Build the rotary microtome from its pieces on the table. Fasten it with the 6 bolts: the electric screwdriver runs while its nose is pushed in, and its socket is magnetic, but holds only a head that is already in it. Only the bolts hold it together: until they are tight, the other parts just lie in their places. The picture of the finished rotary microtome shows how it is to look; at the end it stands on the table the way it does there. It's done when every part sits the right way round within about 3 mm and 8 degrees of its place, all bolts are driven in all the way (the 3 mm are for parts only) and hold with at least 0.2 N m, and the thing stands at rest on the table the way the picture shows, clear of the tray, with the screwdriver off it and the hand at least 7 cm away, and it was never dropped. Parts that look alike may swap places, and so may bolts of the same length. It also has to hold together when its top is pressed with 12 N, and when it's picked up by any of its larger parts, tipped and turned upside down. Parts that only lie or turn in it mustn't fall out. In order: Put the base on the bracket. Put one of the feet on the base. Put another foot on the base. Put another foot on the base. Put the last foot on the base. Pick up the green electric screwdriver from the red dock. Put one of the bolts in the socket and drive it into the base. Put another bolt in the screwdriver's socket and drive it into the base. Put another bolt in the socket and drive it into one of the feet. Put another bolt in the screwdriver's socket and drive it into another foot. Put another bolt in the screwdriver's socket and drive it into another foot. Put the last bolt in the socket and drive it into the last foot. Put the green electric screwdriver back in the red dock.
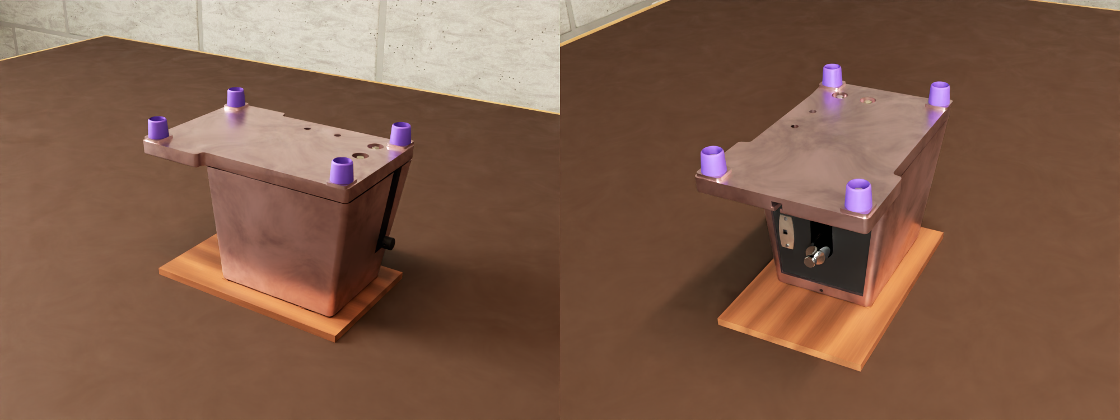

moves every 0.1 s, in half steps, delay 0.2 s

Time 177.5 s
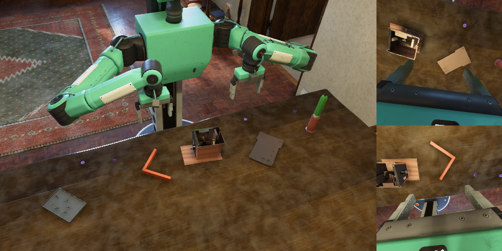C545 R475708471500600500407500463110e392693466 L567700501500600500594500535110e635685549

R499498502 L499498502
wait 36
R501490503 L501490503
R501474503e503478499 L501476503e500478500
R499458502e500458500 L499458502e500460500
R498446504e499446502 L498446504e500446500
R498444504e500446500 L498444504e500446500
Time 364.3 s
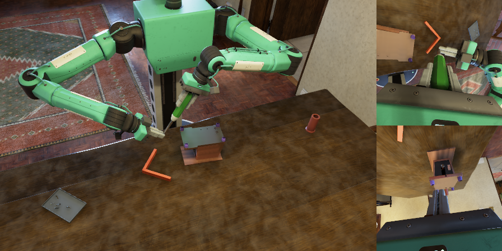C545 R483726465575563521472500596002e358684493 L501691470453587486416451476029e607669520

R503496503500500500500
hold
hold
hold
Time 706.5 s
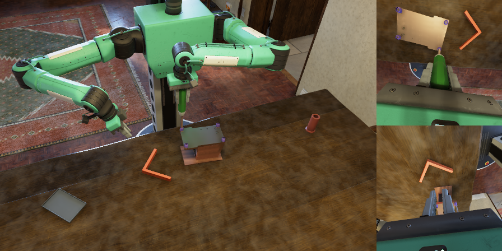C545 R450720460541591512472500596014e349680503 L501701488500600501404500473029e590659512

hold
L502500505
L499500506
hold
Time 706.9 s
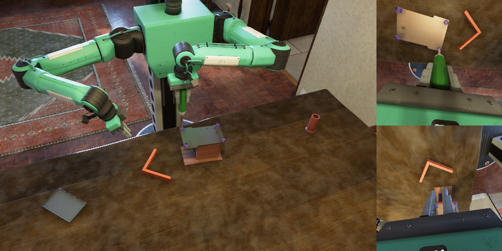C545 R450720460541591512472500596014e349680503 L502701489499600501404499473029e591659512

L498500504
hold
L502500501
hold
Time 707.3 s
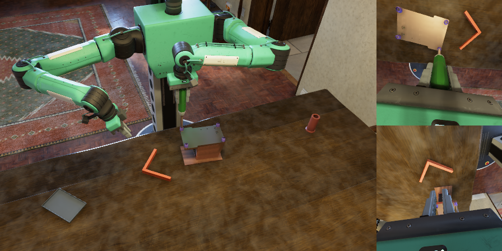C545 R450720460541591512472500596014e349680503 L501701489500600500404500473029e591659512

hold
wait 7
L502500501
L504500500
hold
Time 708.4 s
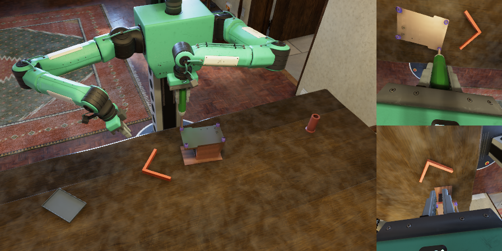C545 R450720460541591512472500596014e349680503 L501701489500600501404500473029e591659512

L505500504
L503498508
L500498509
L498498506
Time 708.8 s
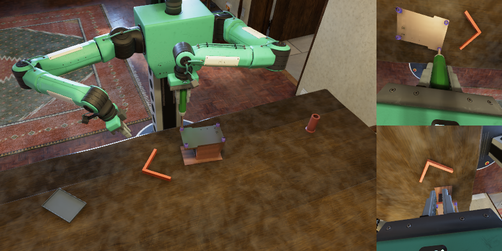C545 R450720460541591512472500596014e349680503 L502701489499600501404499473029e591659512

L497498503
L497498501
L498500499
L503498499
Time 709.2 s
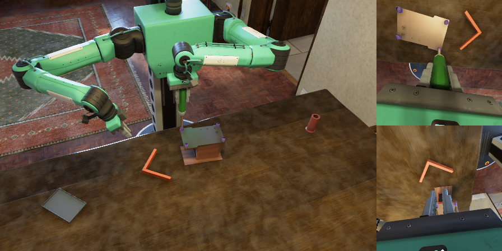C545 R450720460541591512472500596014e349680503 L501701489500600500404500473029e591659512

hold
L506498502
L504498506
L503498508
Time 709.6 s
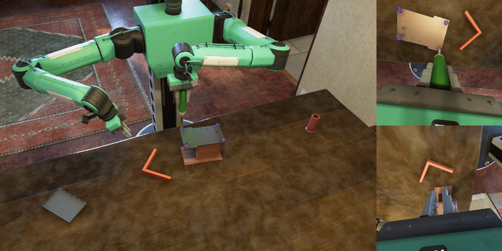C545 R450720460541591512472500596014e349680503 L501701488500600501404500473029e591659512

L501498507
L499498506
L498498506
L497498501
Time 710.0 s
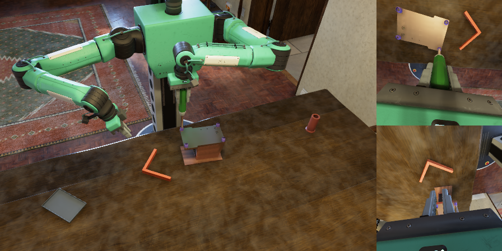C545 R450720460541591512472500596014e349680503 L502701489499600500404499473029e591659512

hold
L502498501
L504498502
hold
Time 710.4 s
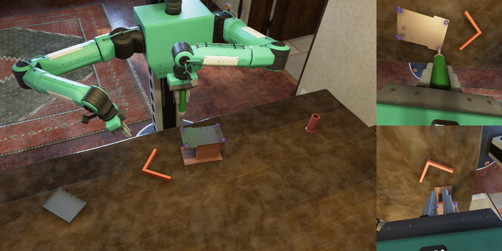C545 R450720460541591512472500596014e349680503 L501701489500600501404500473029e590659512

L503498503
hold
L502498505
L500498504
hold
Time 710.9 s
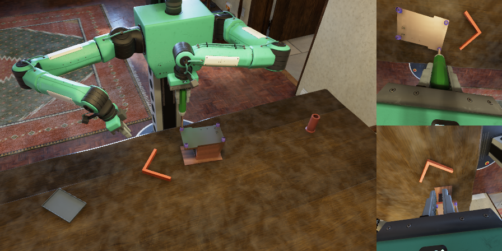C545 R450720460541591512472500596014e349680503 L502701488499600501404500473029e591659512

hold
L501498503
hold
hold
hold
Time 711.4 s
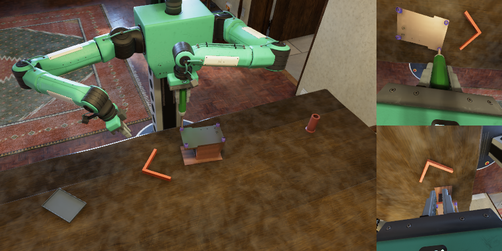C545 R450720460541591512472500596014e349680503 L501701489500600501404500473029e591659512

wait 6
L501502503
L501504503
L501506503
hold
hold
L501506503
hold
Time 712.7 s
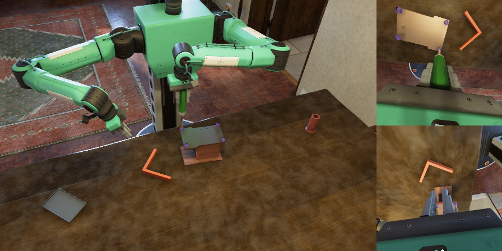C545 R450720460541591512472500596014e349680503 L501702489500600501404500473029e591659512

hold
L501506503
hold
hold
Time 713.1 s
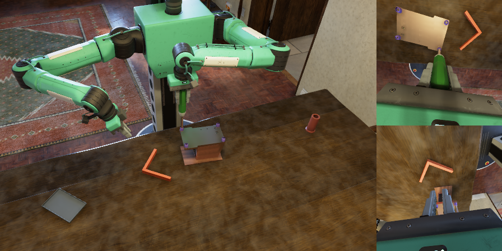C545 R450720460541591512472500596014e349680503 L501702489500600501404500473029e591660512

L501506503
hold
hold
L501506503
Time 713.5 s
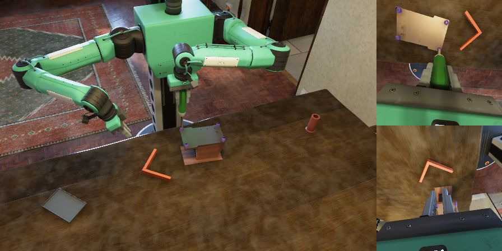C545 R450720460541591512472500596014e349680503 L501702488500600501404500473029e591660512

hold
L501506503
L501508503
hold
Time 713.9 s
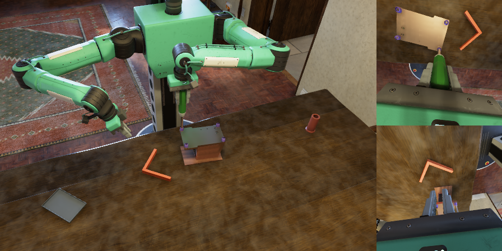C545 R450720460541591512472500596014e349680503 L501702488500600501404500473029e591660512

L501506503
hold
L501506503
hold
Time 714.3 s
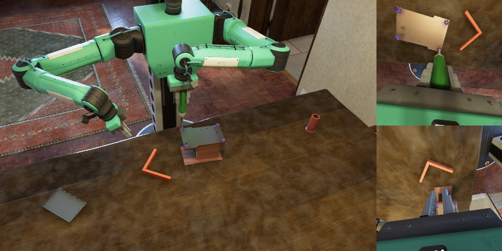C545 R450720460541591512472500596014e349680503 L501702488500600501404500473029e591660512

L501508503
hold
hold
hold
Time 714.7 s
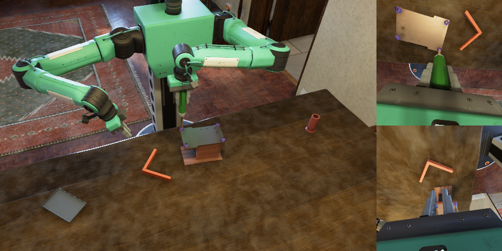C545 R450720460541591512472500596014e349680503 L501703488500600501404500473029e591660512

hold
Le483604484
Re501502498
hold
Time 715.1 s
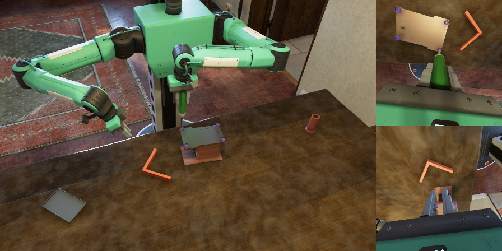C545 R450720460541591512472500596014e349680503 L501703488500600501404500473029e591660512

hold
Le504496502
Le504484502
Re502504496 Le505480504
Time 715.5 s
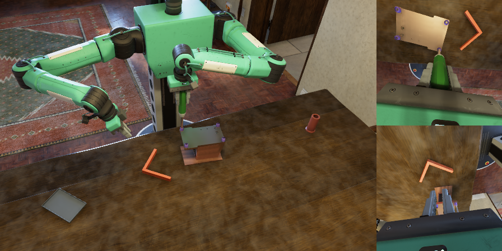C545 R450720460541591512472500596014e349680503 L501703488500600501404500473029e589672510

Le505482504
L502506501e505484504
Le503480503
Le503482503
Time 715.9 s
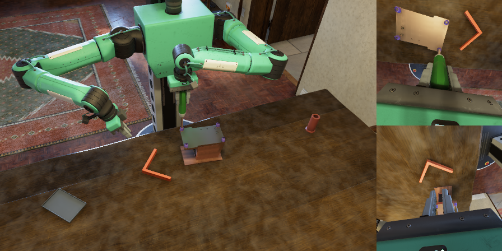C545 R450720460541591512472500596014e349680503 L501703488500600501404500473029e590667511

L501506503
hold
hold
L501506503
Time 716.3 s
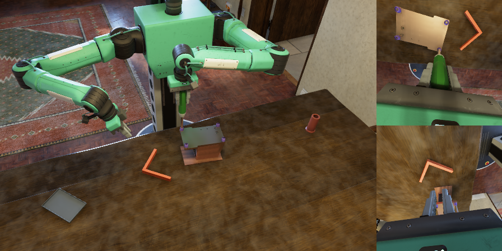C545 R450720460541591512472500596014e349680503 L501703488500600501404500473029e591663511

hold
hold
L501506503
hold
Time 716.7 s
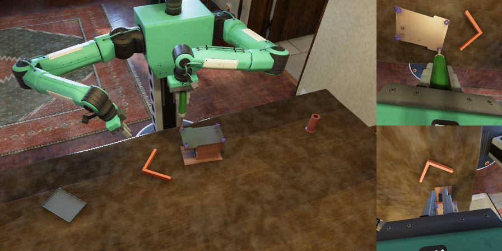C545 R450720460541591512472500596014e349680503 L501703488500600501404500473029e590663511

hold
L501506503
hold
hold
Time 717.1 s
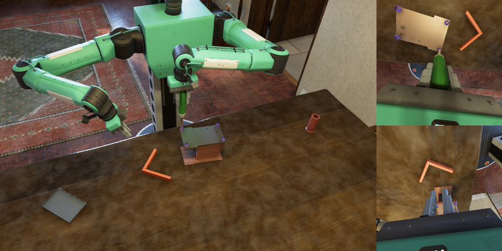C545 R450720460541591512472500596014e349680503 L501703488500600501404500472029e591663511

hold
hold
hold
hold
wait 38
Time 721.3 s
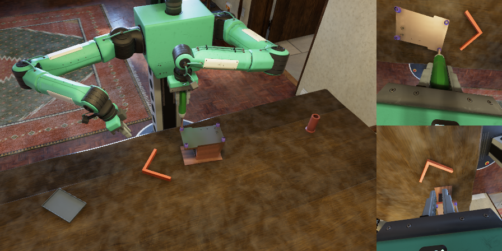C545 R450720460541591512472500596014e349680503 L501703488500600501404500473029e591663511

hold
hold
hold
hold
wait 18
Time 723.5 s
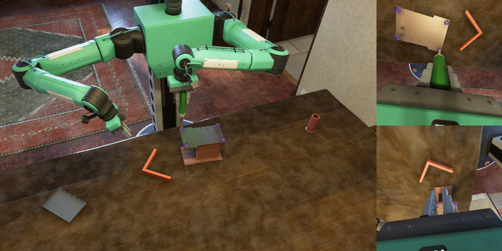C545 R450720460541591512472500596014e349680503 L501703488500600501404500473029e591663511

hold
hold
hold
hold
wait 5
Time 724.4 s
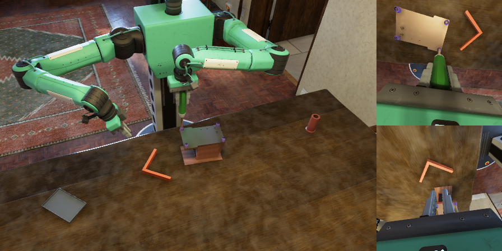C545 R450720460541591512472500596014e349680503 L501703488500600501404500473029e591663511

L501502503
L501496503
L503484503
L509474504
L525460508500498500500
L546456514e539454526
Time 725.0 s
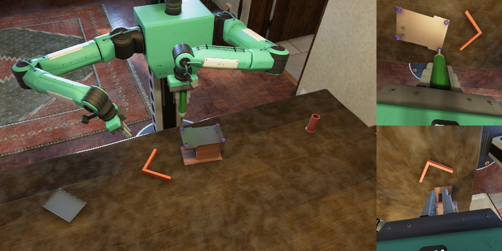C545 R450720460541591512472500596014e349680503 L502702488500600501404500473029e591663512

L573464517498494499500e564448543
L594474519498492499500
L603482523500492500500
L605484524502490501500e584504563
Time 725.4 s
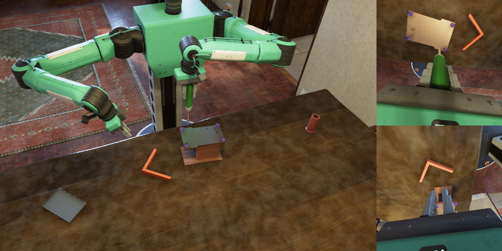C545 R450720460541591512472500596014e349679503 L510695490500600500404500471029e599655517

L606490526503490499500
L609494525501490498500
L606498526500490500500
L606500526500488500500e573516579
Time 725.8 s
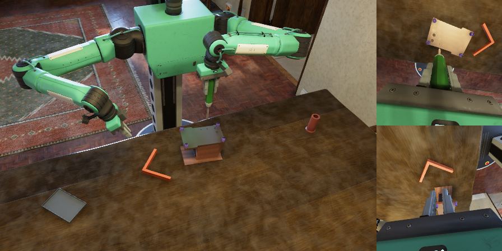C545 R450720460541591512472500596014e349680503 L529693494499600501406499465029e616655530

L607500524501488498500
L607498524501490498500
L606500526500490500500e557518590
L607500529500490500500
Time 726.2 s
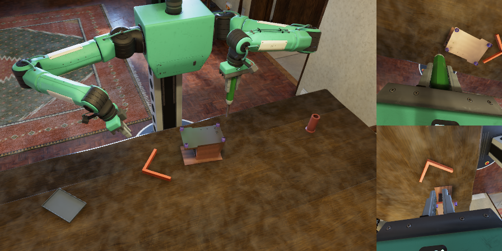C545 R450720460541591512472500596014e349679503 L554693499500600501410500457029e632659546

L607500529500490500500
L604502527500490500500
L603502525498488499500e531514585
Re502504494 L603504525501488498500
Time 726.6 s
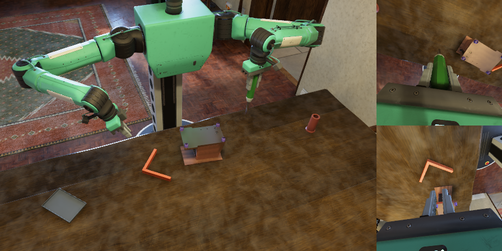C545 R450720460541591512472500596014e349680503 L576693504499600501413500451029e642663565

L605504524501490498500e520512580
L608506523500490500500
L606500522498490499500
L603506525500490500500
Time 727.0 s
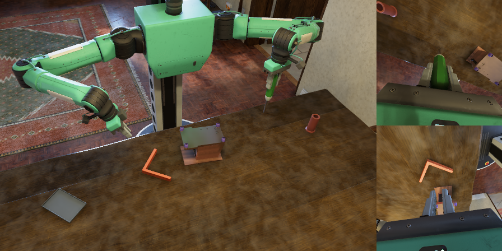C545 R450720460541591512472500596014e349680503 L598695509499600501417500444029e648667583

L603504525500490500500
L604506526501488498500
L605508524501488498500e501504548
L605510524500490500500
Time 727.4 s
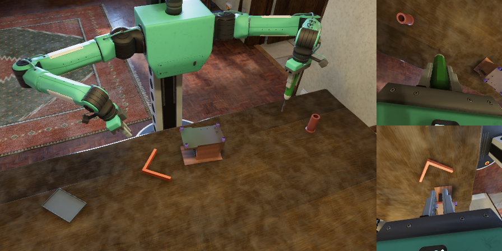C545 R450720460541591512472500596014e349679503 L620696514499600500422499438029e650669598

L604510526498490499500
L602512527499490497500
L598512525501490498500
L591514522500492500500
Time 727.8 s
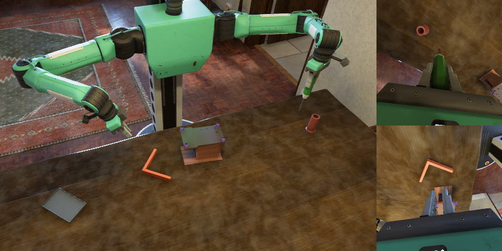C545 R450720460541591512472500596014e349680503 L642699518499600500427499432029e650671608

L573516516
L552520511499498497500
L525524507501498498500
L507528503
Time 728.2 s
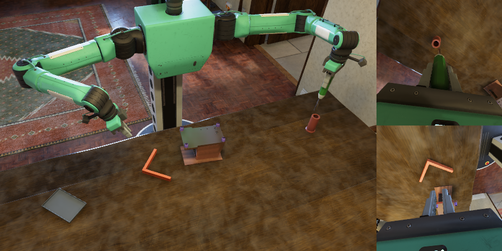C545 R450720460541591512472500596014e349680503 L661703523499600500431499428029e650672613

L499528502e500498504
Re503504497 L497528501
L497530501
L497540501
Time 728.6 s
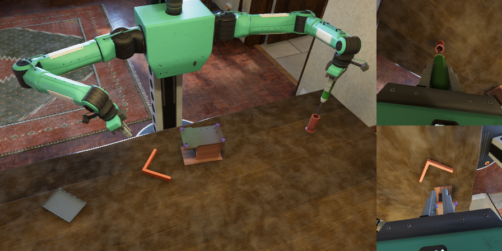C545 R450720460541591512472500596014e349679503 L665709523499600501431500427029e649673614

L498548499
L498558499
L497558501
L499552502
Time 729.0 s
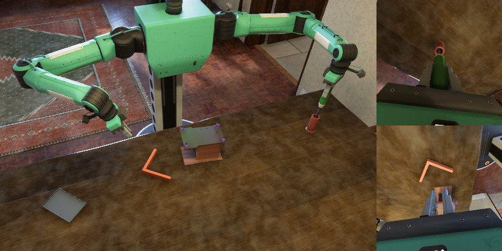C545 R450720460541591512472500596014e349680503 L665718523499600501431500427029e649675615

L498542504
L497532503
L497522501
L497512501
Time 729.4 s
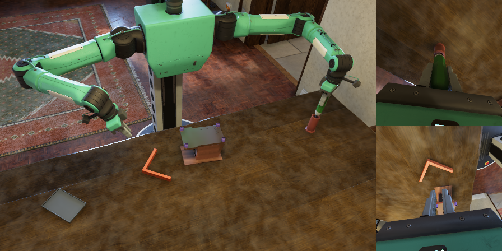C545 R450720460541591512472500596014e349680503 L665730523499600501431500427029e649677616

L497506501
L497504501
hold
hold
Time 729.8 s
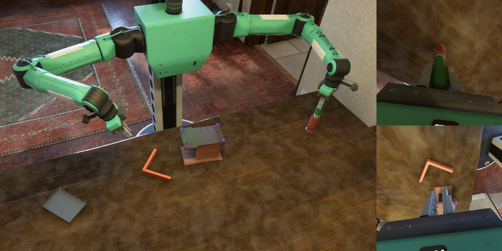C545 R450720460541591512472500596014e349680503 L664734523499600501431500427029e649678616

hold
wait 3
L499498502498500499527
hold
hold
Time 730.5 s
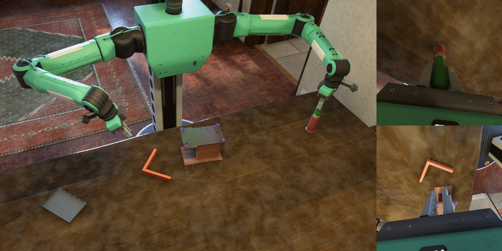C545 R450720460541591512472500596014e349680503 L664734523499600501431500427029e649678615

L499498502
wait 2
L499496502
L499490502
L498478504
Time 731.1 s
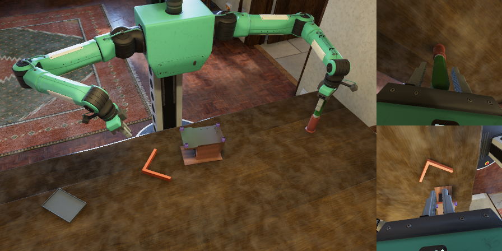C545 R450720460541591512472500596014e349680503 L664734523499600500431499427056e649678616

L497458503
L497440503
L499426502
L500418500
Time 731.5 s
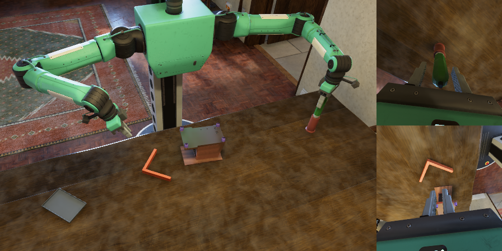C545 R450720460541591512472500596014e349680503 L664728523499600500431499427056e649677616

L500420500
L497432501
L497450501
L499466502
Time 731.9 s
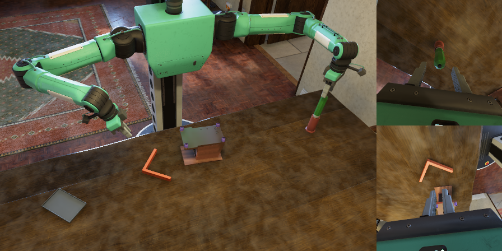C545 R450720460541591512472500596014e349680503 L664714523499600500431499427056e649675615

L500482500e501490492
Re502502496
Le500496496
Re502508496
